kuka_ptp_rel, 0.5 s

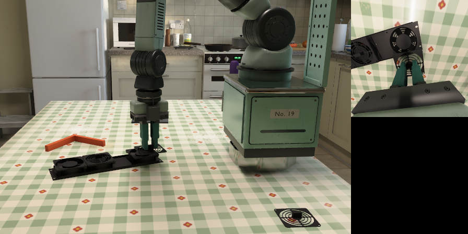R joints -6 45 6 131 -42 7 -54, 337 39 68, -1 0 -100, -96 -28 1, 17. Camera 362 1009 400, -10 -96 -25, -100 10 1

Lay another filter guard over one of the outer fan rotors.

PTP_REL {A1 8.07, A2 3.50, A3 0.07, A4 -3.33, A5 -5.00, A6 -0.05, A7 -6.95}
GRIP(13.2)
